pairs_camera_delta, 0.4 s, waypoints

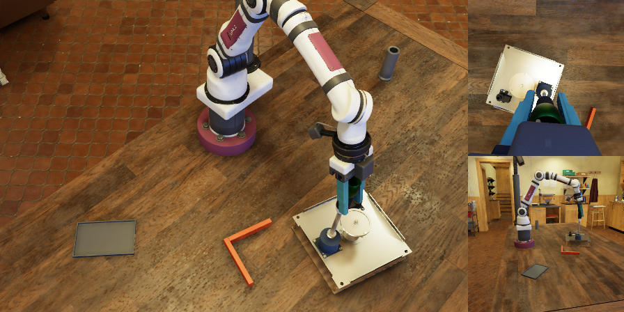R 239 95 1018, 15 74 65, -76 51 -41, 34. Camera 1880, 2 -61 -79

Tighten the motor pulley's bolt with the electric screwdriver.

position x=+0 y=+2 z=+3 rotation rx=-0.2 ry=-0.1 rz=-0.3 grip=-34
